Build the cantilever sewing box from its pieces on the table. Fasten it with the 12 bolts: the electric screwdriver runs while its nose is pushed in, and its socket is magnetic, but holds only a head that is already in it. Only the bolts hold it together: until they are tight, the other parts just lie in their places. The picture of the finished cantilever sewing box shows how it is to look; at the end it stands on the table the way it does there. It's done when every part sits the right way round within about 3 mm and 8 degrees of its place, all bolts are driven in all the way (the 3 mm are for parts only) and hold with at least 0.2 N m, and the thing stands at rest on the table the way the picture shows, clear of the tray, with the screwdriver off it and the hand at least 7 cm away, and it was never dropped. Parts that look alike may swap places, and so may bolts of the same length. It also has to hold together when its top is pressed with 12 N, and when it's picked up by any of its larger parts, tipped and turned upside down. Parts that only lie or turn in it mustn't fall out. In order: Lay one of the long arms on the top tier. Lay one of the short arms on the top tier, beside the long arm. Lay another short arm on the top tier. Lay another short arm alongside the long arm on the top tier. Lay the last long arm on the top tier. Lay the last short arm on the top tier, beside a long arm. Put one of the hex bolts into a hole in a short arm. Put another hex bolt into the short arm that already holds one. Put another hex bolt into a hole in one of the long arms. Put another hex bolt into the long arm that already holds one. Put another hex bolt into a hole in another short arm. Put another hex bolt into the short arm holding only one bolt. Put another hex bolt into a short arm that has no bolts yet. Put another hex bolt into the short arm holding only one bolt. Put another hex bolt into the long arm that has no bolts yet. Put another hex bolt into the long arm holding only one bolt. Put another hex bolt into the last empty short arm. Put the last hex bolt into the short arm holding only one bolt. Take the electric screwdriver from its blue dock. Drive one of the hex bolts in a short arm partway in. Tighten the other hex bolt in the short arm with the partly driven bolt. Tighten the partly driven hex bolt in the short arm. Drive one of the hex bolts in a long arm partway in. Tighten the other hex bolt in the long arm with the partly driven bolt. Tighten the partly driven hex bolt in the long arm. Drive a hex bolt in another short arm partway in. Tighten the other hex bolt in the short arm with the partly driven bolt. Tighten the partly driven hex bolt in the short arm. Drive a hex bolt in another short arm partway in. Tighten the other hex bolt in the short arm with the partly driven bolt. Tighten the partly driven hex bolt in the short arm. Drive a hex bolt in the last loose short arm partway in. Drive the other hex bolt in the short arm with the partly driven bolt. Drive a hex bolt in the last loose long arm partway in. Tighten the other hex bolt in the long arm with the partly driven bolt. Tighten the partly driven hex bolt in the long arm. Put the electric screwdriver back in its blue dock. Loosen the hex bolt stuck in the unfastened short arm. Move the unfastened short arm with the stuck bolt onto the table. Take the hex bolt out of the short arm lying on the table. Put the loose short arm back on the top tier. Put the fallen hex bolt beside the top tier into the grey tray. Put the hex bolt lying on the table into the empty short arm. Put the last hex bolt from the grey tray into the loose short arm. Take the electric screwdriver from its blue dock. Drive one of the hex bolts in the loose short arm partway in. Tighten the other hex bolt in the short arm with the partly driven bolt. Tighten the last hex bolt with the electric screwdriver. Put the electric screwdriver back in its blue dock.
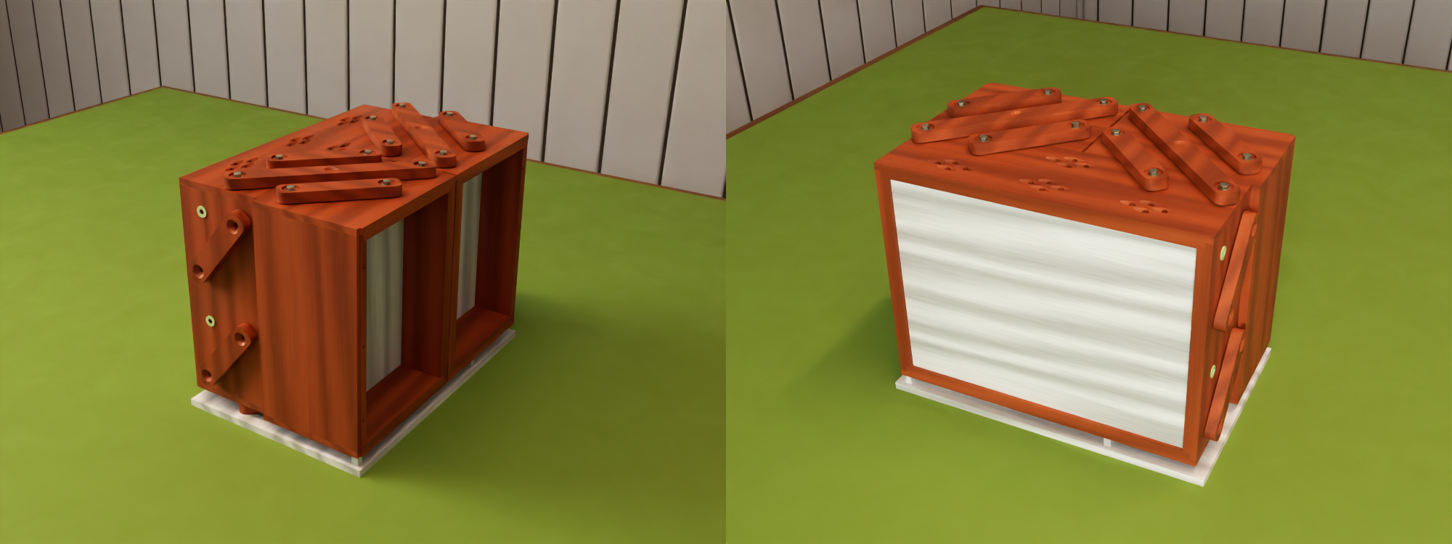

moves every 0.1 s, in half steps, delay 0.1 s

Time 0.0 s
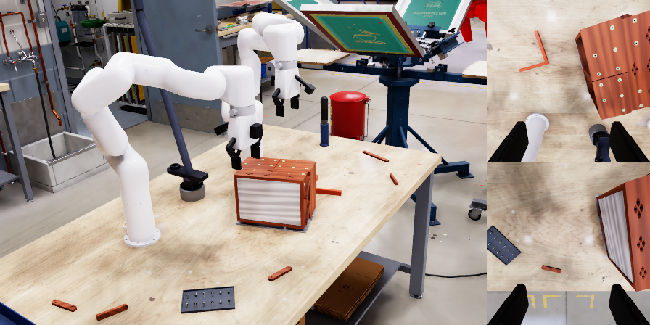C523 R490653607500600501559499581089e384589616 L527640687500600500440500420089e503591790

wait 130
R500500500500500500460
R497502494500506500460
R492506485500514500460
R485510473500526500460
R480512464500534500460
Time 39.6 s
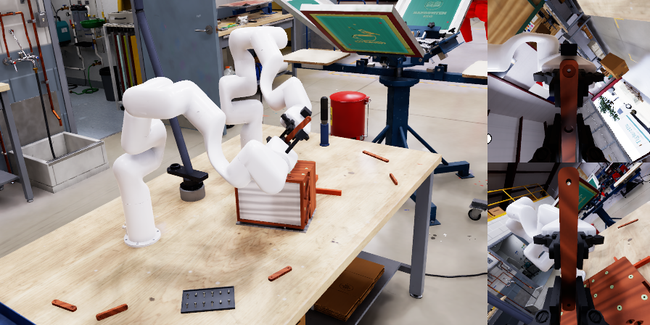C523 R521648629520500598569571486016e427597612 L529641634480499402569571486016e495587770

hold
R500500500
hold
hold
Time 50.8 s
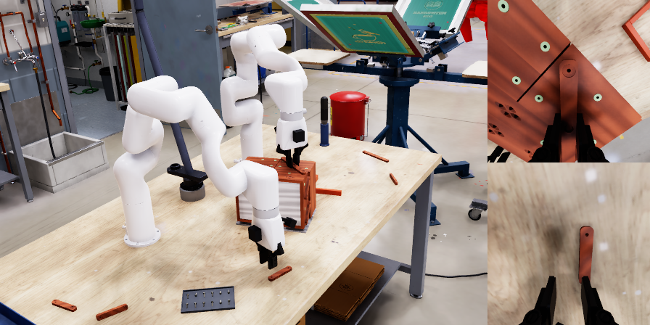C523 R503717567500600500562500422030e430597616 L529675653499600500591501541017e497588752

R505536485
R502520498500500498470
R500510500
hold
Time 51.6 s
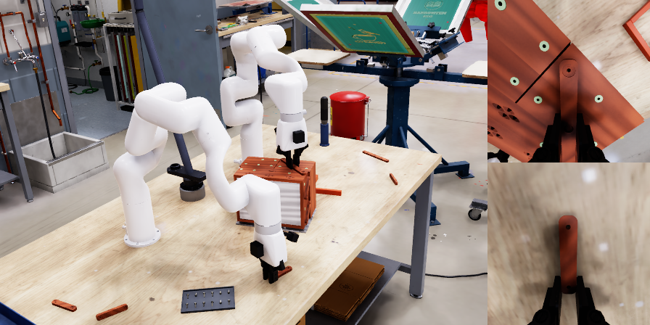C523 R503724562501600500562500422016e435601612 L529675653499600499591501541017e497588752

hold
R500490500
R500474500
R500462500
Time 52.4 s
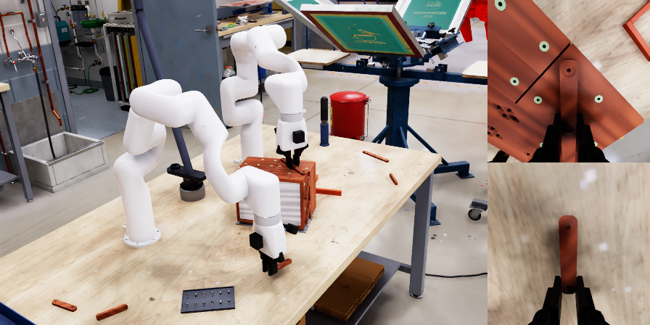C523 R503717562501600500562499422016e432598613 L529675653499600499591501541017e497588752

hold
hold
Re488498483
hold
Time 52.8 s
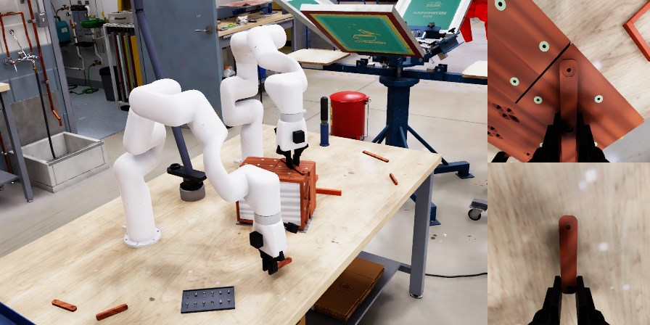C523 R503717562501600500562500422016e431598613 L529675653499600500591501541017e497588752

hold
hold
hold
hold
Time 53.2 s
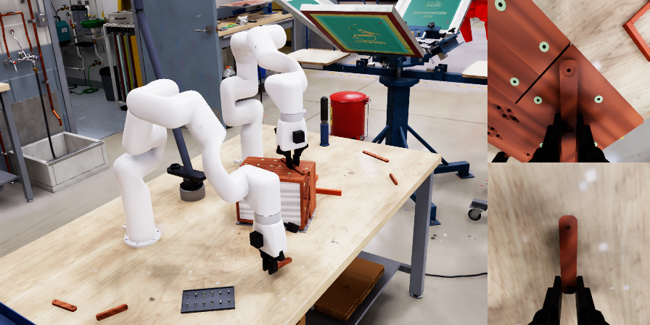C523 R504717562501600500562499422016e430598611 L529675653499600500591501541017e497588752

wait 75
L500502498
hold
hold
L500502498500500500514
L500502498500500500505
hold
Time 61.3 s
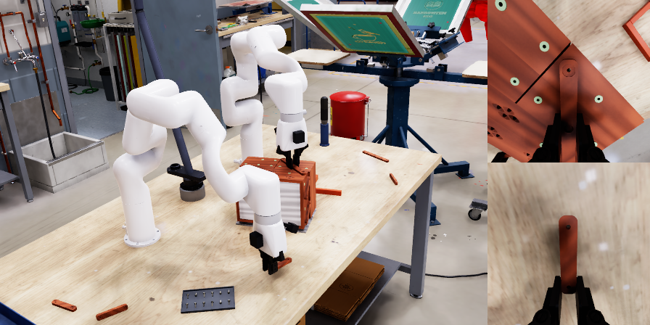C523 R503717562501600500562500422016e430598611 L529675653499600500591501541019e497588752

hold
L500500498
L500494500
R498496502 L500486500
R497480514508502499500 L500472498
R497460530518506498500 L501462494498500500500
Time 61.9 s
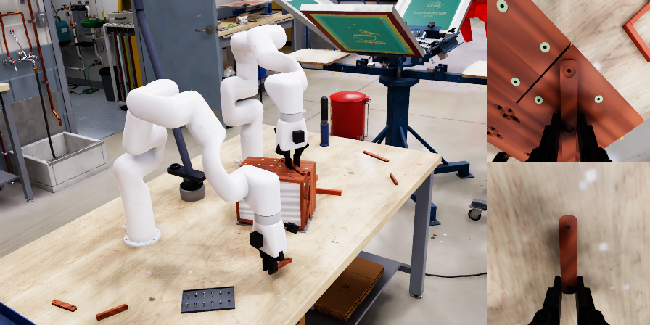C523 R503717562500600500562500422016e430598611 L529674653499600500591501541022e497588752

R498438546528510495500 L503450474488502503500
R496426561534512495500 L507442451479504508508
R494418565537512492500 L512452437471506513500
R494416567539512492500 L510470435465506515500
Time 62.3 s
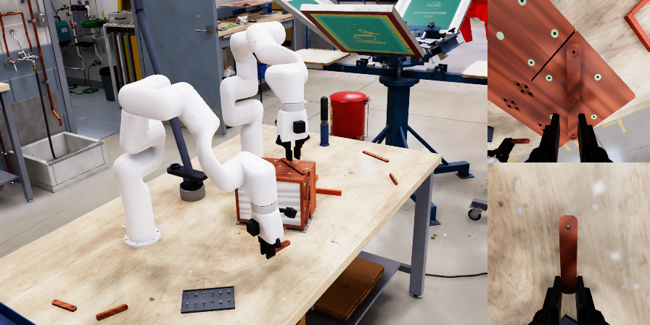C523 R502706570504599516558511419016e423594614 L529664648497600492592506540022e497587753

R494418567541512492500 L505482443463508516500
R495418569541512492500 L498480456461508516500
R495422569541512490500 L493480469462506518500
R494424567541512488500 L492480479462506518500
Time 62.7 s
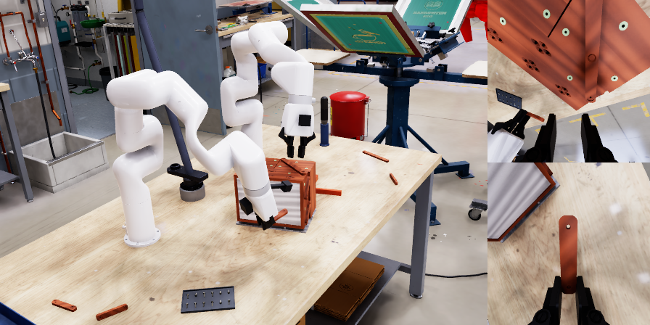C523 R501689584512591540552529420016e415591617 L530659637485594469592525531030e497588753

R494426567541512488500 L490480483464506518500
R494428567539512486500 L489480489464506518500
R495430569539514486500 L487478493464506518500
R494436567539514484500 L487478495464506518500
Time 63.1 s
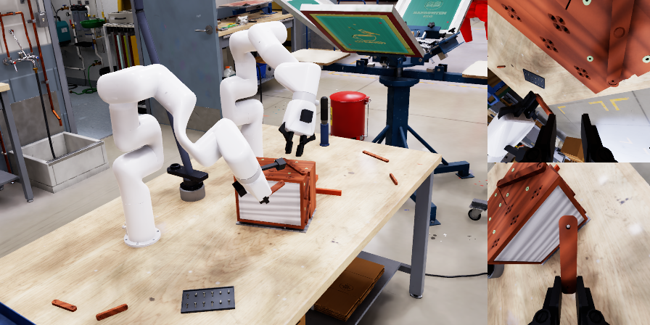C523 R500674598523576561548546425016e408588622 L528655633472581447589542518030e496587757

R494442563539514484500 L486480499464508520500
R494446563539512484500 L482482504466508519500
R496450567538512482500 L483478508466508521500
R496458565536512480500 L481478512466508521500
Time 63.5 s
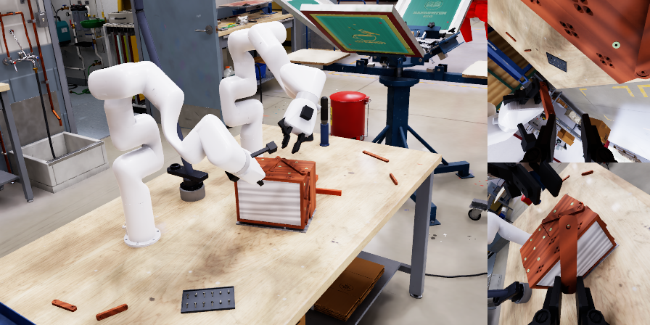C523 R499662611537555575547559434016e401587627 L526651633460561431583556501030e494586760

R496464565534512481500 L484478520466506521500
R496468565534514481500 L482478526466506521500
R499468570536514478500 L479480534466508523500
R501470574534514479500 L478478540466508523500
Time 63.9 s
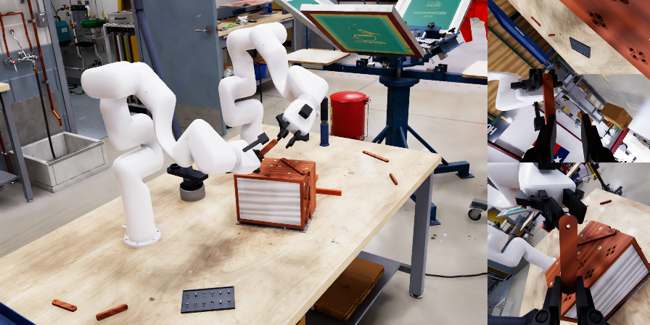C523 R498654624549530582550567445016e394586633 L522646636450536422574565483030e494586764

R510472579530512481500 L477478548468508523500
R518474579527510483500 L477478554468508521500
R520484564517506488500 L481484550476506518500
R518494540507504493500 L484490542483504514500
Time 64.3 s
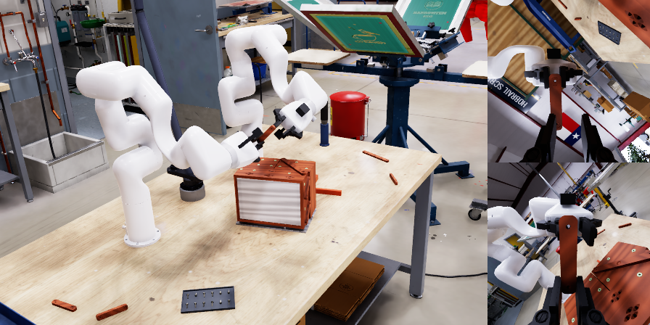C523 R500648640558505581555571456016e388587637 L517642645443510419562569464030e492586769

R512500519 L490494523491504509500
hold
hold
hold
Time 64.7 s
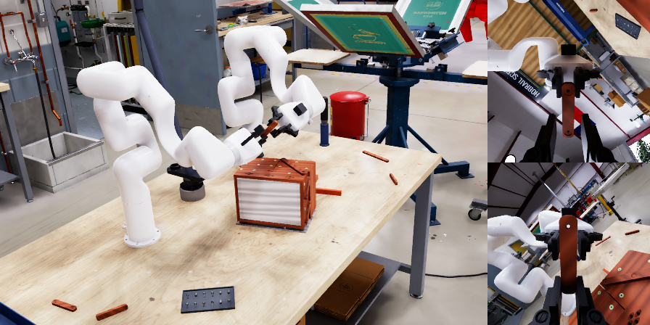C523 R503647646560500580557570458016e388587637 L515640651441499419557570457030e491587771

hold
hold
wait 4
L495500494
L491498489
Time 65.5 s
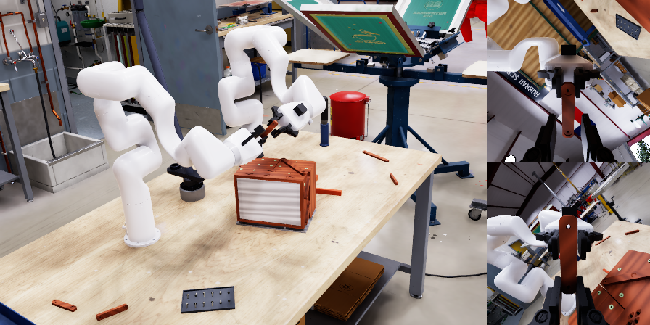C523 R503647646560500580557570457016e388587637 L515640651441499420557570457030e492587771

L487498485
L489500485
L487502485
L489502487500500500470
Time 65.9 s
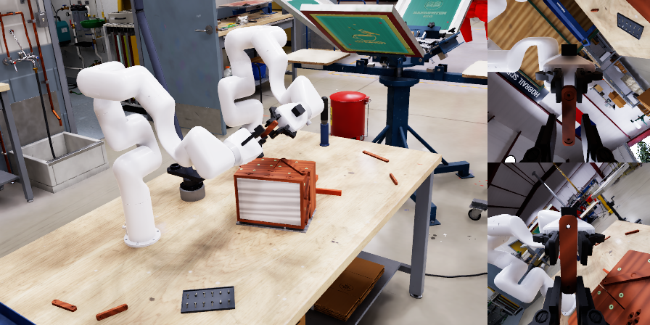C523 R503647646560500580557571457016e388587637 L513640648440499420557570457030e492587770

L493500493
hold
hold
hold
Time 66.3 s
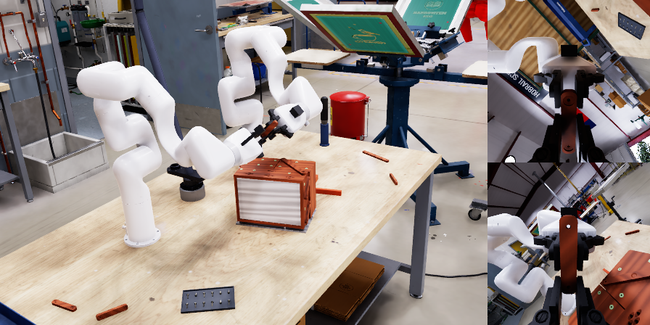C523 R503647646560500580557571458016e388587637 L512640646440499420557570457017e492586769

hold
hold
hold
hold
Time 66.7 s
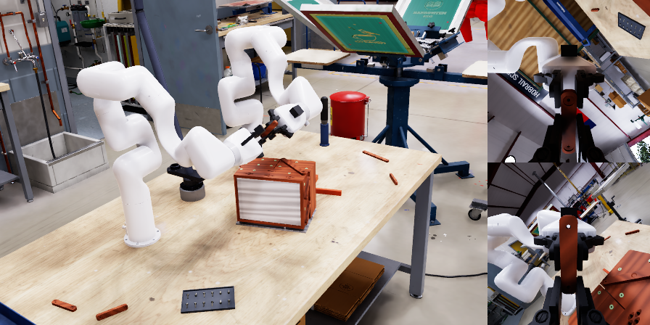C523 R503647646560500580557570458016e388587637 L512640646440499420557570457016e492586769

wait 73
R500500500500500500514
hold
hold
hold
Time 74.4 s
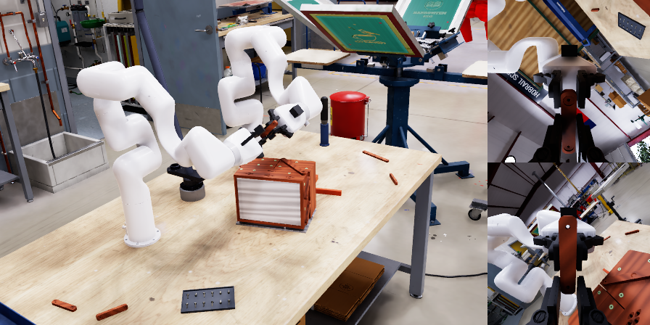C523 R503647646560500580557570457024e388587637 L511640647440499420557570457016e492586769

hold
hold
R500500500
R497500494
R493500489
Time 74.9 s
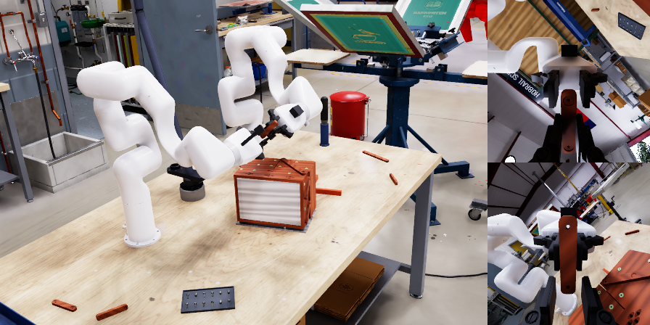C523 R503647646560500580557570458030e388587637 L512640647440499420557570457016e492586769

R486500479
R477504472498500502500
R459514454494498505500 L505500506
R440524443487496509500 L509500511e492500499
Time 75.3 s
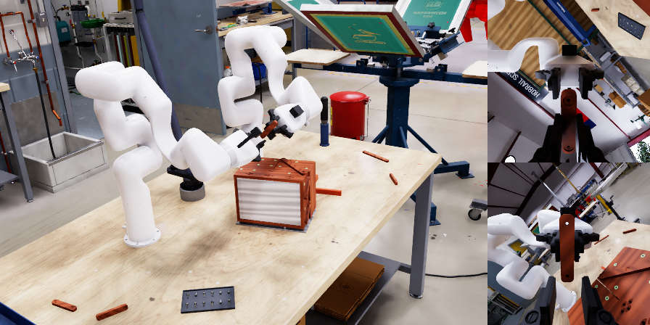C523 R499648641560502580556571457030e387587637 L512640647440499420557570457016e492586769

R427534435481494514500 L519502512502498498500
R424538437477492516500 L524506502507498493500
R421546435475492516500 L538512474517496488500
R422546437473492517500 L541516448526496481500
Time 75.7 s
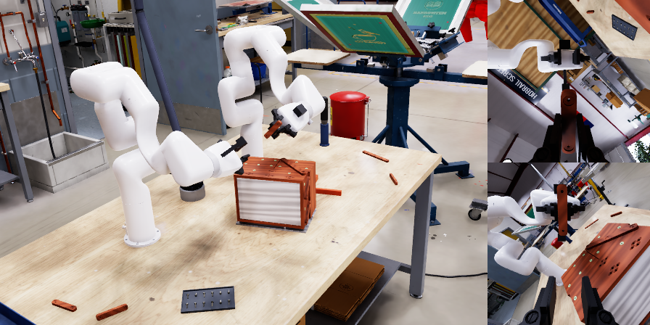C523 R484655628556518581551569449030e385588639 L516641648442504419559570460016e491586769

R421546435474492519500 L537522442532494479500
R419544433474490519500 L533520449534492477500
R422546437473490517500 L529522465534492477500
R420548437471490517500 L526520475534492477500
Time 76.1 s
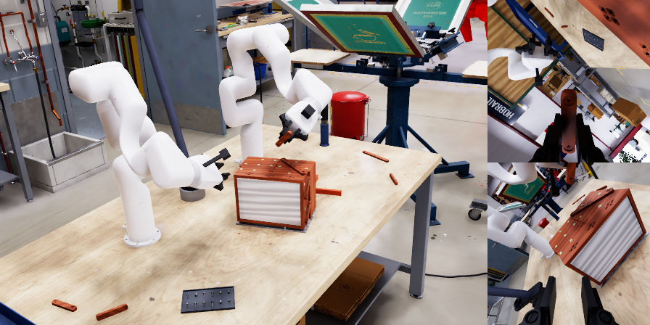C523 R468664615549538579546565440030e384588641 L523645637447529421570568478016e494586763

R422548437471492517500 L527522485536490476500
R421548435471492517500 L523520490534492479500
R419548433471492517500 L524518496534492479500
R422546437469490517500 L524522500536492478500
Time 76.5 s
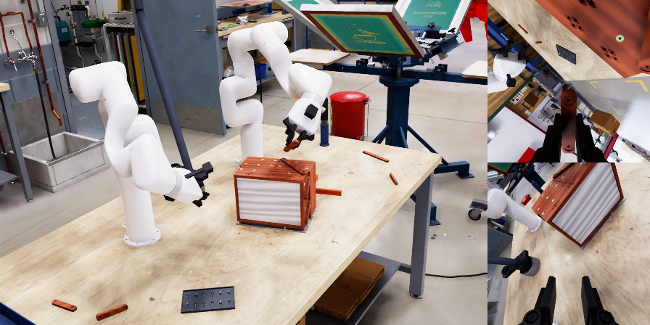C523 R452674602540557571543557430030e384588640 L529649634457555428580559497016e495586760

R422546437469490517500 L522522504536492478500
R419548433469492517500 L523524506536492480500
R421548435469492517500 L521522510536492480500
R421548435469492515500 L519520512536494480500
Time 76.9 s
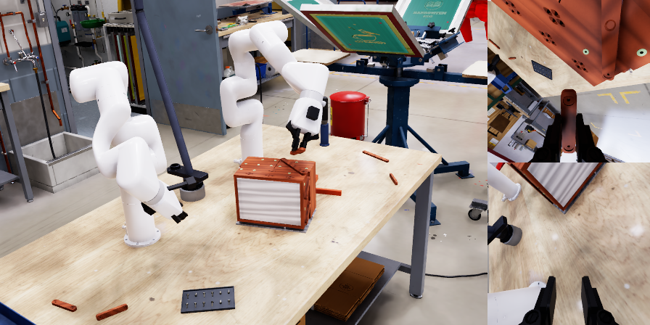C523 R436684589530574560541547422030e385588640 L533654635470577443587546516016e496587758

R422546437469492515500 L518520516536494482500
R420548437469492515500 L518520520536494482500
R420548437467492515500 L515520527538494482500
R419550435467492513500 L511518535538492482500
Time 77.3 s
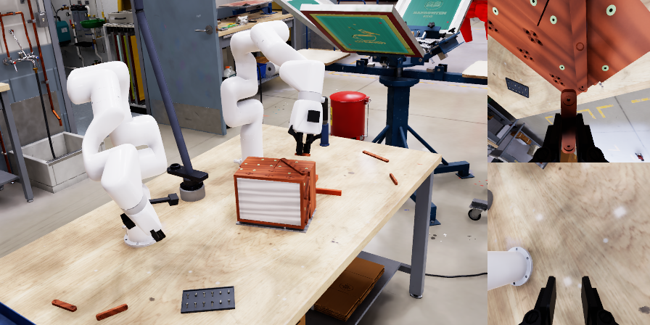C523 R420693576519587545542534416030e386587640 L537658639483592464591529529016e497587754

R419548435467492513500 L505518550537492484500
R420546437467492513500 L498522562537494484500
R419546435467492513500 L493534571535494487500
R421546435467492511500 L492544567531496489500
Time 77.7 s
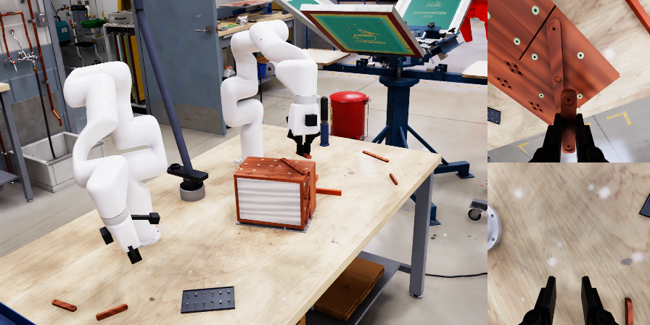C523 R403703563510596525544519412030e387587638 L538662649495599488592510539016e498587753

R422546437467492511500 L494550547522498494500
R428542443469492511500 L496536518
R441534453475494508500
R461522468482496506500 L498508502
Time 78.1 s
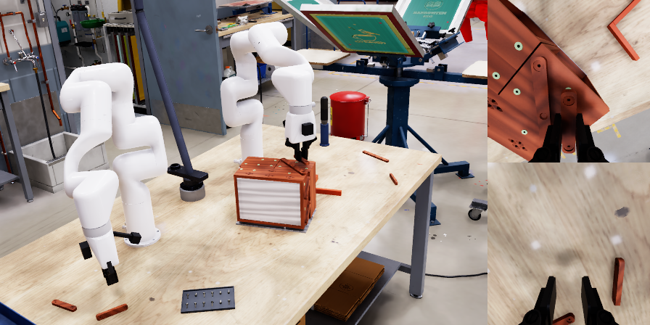C523 R388712551502600506548504412030e389587632 L537671657499600500591501541016e497587754

R478510482
R493506493494500503500
hold
hold
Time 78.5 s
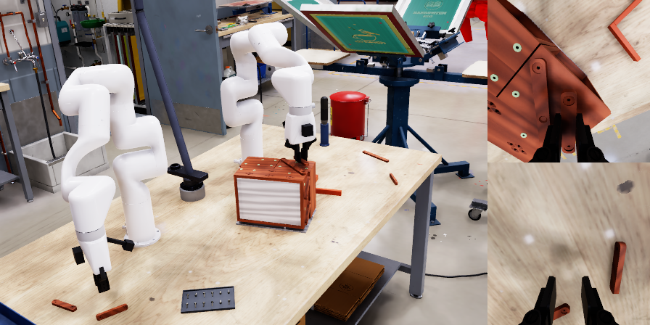C523 R384714548501600500548500412030e389587629 L536671657499600500591501541016e497587754

hold
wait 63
R500500498500498500494 L500500500500500500508
R502500480 L502506498
R502502454 L502512498
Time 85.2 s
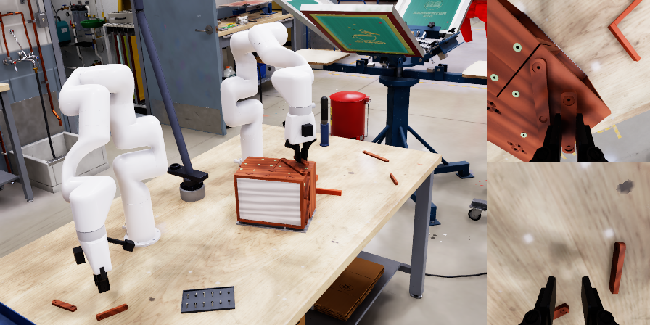C523 R384714547500600499549499413030e389587629 L536671657499600500591501541016e497587754

R503508425500498500504 L502516500
R503516407 L500512500
R504530419500496500500 L500510500
R503540443 L500508500
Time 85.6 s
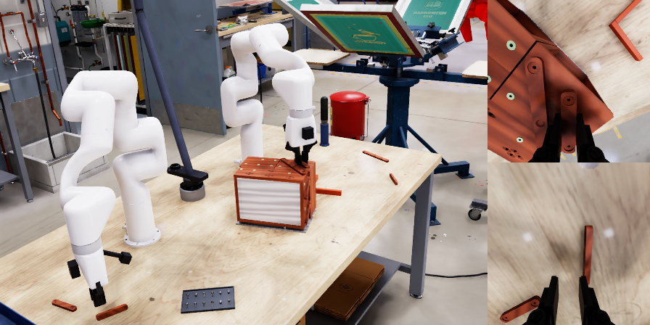C523 R385716532500600500550499413024e396588615 L537674657499600500591501541017e497587753

R500542474 L500504500
R501532488498500500476
hold
R500506500
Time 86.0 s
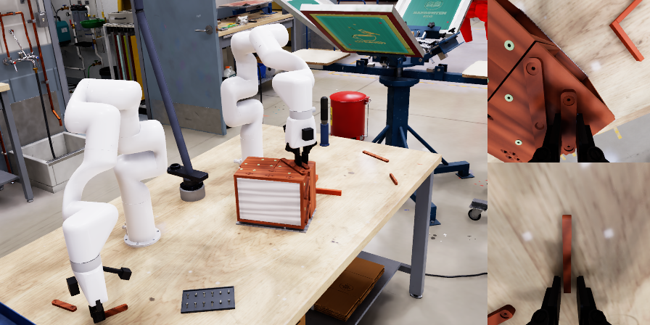C523 R385723526500600500551500414014e401593602 L537674657499600500591501541017e498587753

R500500500
hold
hold
R500498500
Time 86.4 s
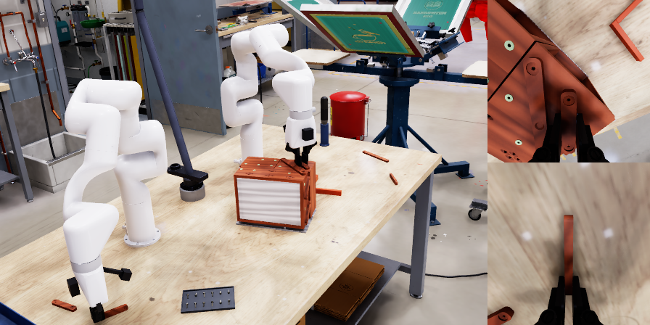C523 R385724526500600499551499414007e401593602 L537674657499600500591501541017e498587753

R500486500
R500470500
R500462500
R500466500
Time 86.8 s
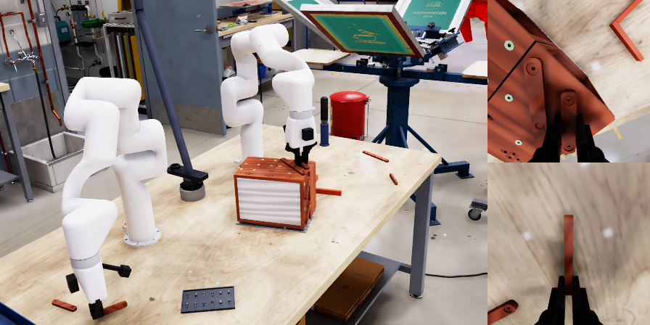C523 R385720527500600499551499414007e400592604 L537674657499600500591501541017e498587753

R500480500
hold
hold
hold
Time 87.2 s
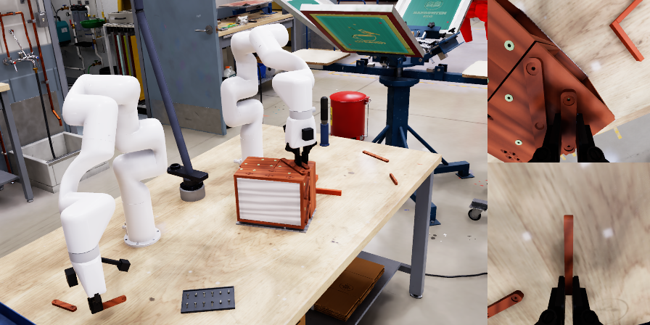C523 R385716527500600499551499414007e399590608 L537674657499600500591501541017e498587753

Re488500501
hold
hold
hold
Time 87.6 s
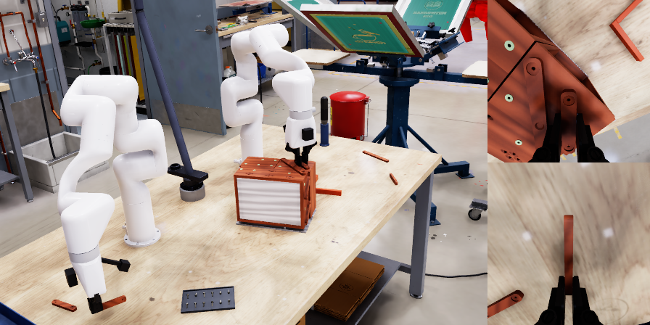C523 R386716526500600499551499414007e397590608 L537674657499600500591501541017e498587753

hold
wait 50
L500502500500500500514
L500502500500500500505
hold
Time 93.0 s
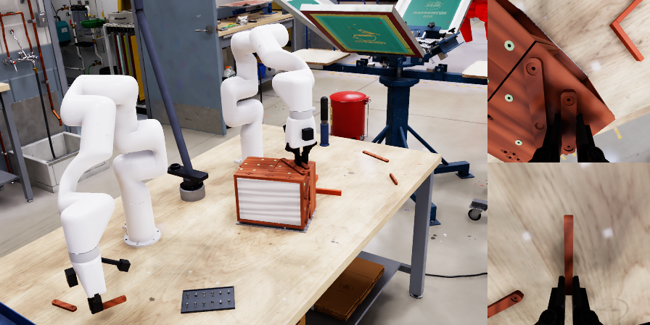C523 R385716527500600499551499414007e397590608 L537674657499600500591501541017e498587753

hold
L500498498
L500492500
L500484500
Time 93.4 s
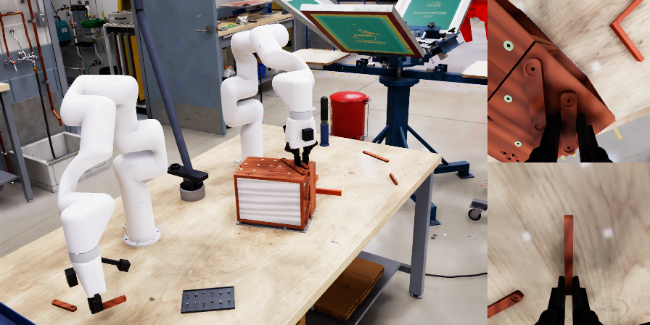C523 R385716527500600499551499414007e397590608 L537675657499600500591501541022e498587753

L500474500500498498500
L500468498500496498500
L496464496502486496500
R502498502 L494462497503474494500
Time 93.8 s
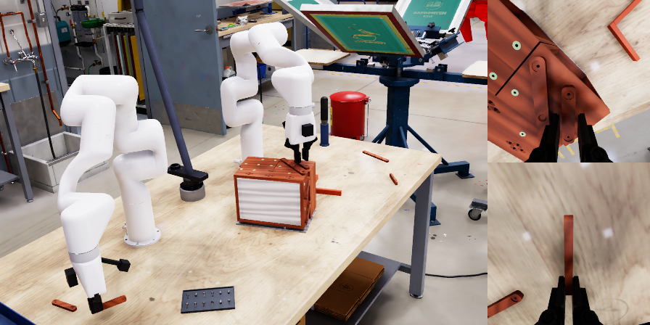C523 R385716527500600499551499414007e397590608 L537670656500600499591501542022e497587754

R517490512498496498500 L491464493505466491500
R537478527496492496500 L493470493507464491509
R560468542491488495500 L491476495509462491500
R575460553489486493500 L489478495509462491500
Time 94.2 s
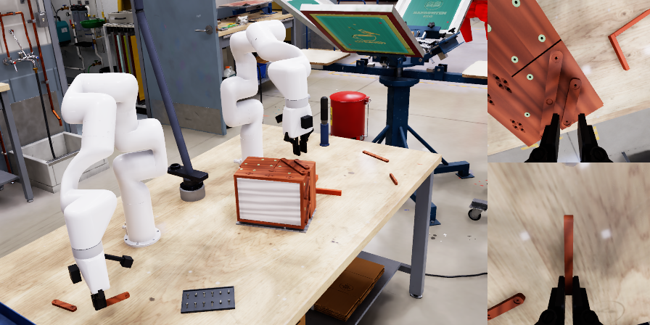C523 R389714529502600498553497415007e396589612 L535663655504600503579495561022e497587753

R582458560489484491500 L489480495509464493500
R584456562489484491500 L489482493509462493500
R584458562491482491500 L491482493509462493500
R586456562491482491500 L489484495511462493500
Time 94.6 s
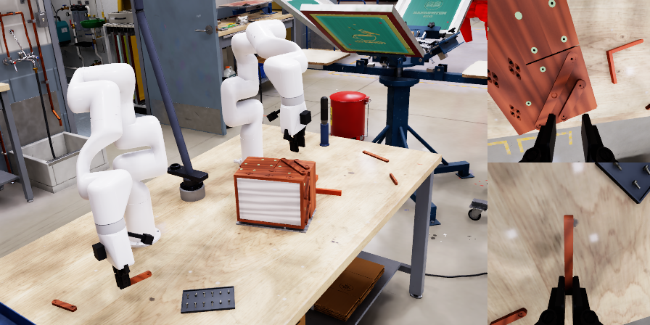C523 R405706541507599490561488422007e391586632 L533658654508599511560487579031e498588749

R584456560491484491500 L491482495512464495500
R584456560491484491500 L489484495512464495500
R584456560493484489500 L489484495512462497500
R584454562493484489500 L489484495512462497500
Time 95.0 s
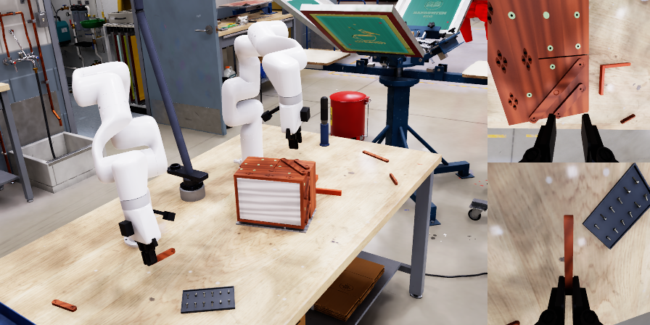C523 R422697553515598484569479431007e383590651 L531655653508598520536478591031e501590743

R582454562493482489500e451538559 L493484495512462497500
R582454562493482487500 L491486495512464499500
R582454562493482487500 L489486493512464499500
R583452564493484487500 L489486495512462501500
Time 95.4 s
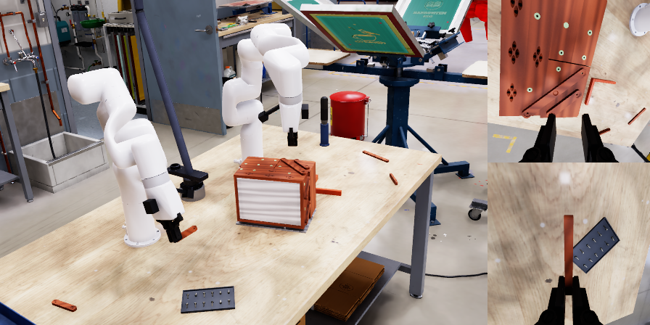C523 R439687566524595480575469441007e373598664 L529652652503595530511470595031e504593736

R585450564493482487500 L487486495512462501500
R585452564495482486500 L489484495512462501500
R585450564495482486500e469512491 L487486493512464503500
R585448566495482486500 L489488495513462505500
